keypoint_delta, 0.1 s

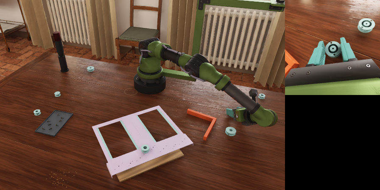R 398 696 840, -17 53 83, 98 0 20, 40. Camera 1478, -1 58 81, 100 1 0

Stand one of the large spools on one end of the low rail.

R500494500504505498495506497
